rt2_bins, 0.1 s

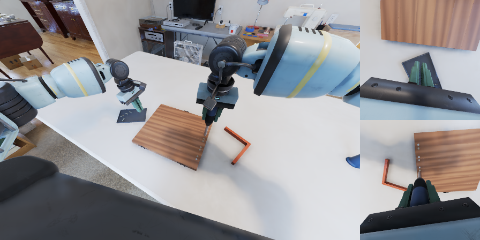R 509 -16 931, 0 0 -100, 0 100 0, 32. L 580 326 821, 0 -19 -98, -96 27 -5, 7. Base. Head 14 50. Camera 205 19 1256, 62 16 -77, 24 -97 0

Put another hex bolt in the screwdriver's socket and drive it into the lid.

0 128 128 128 128 128 128 255 128 145 128 136 128 125 236 128 128 128 128 128
